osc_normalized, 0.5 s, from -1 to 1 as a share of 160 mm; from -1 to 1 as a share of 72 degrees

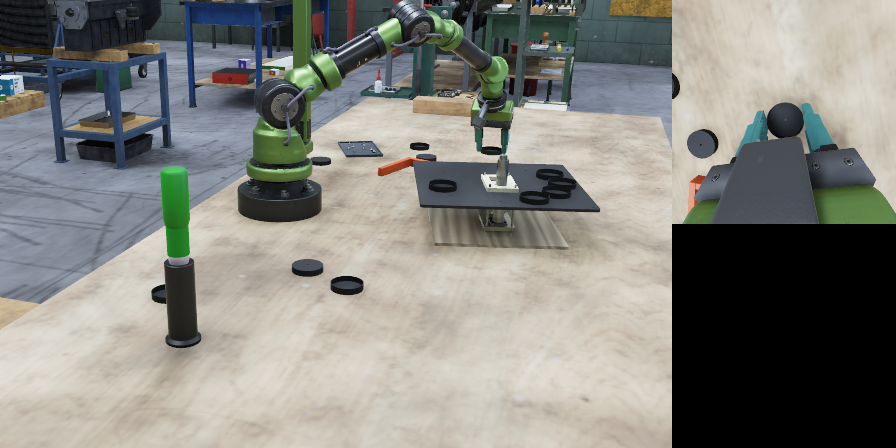R 362 515 46, 2 42 -91, 100 -3 1, 51. Camera 563 -1418 504, -28 90 -33, 95 30 1

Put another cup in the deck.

[0.137, -0.618, 0.233, 0.001, 0.005, -0.154, 0.13]
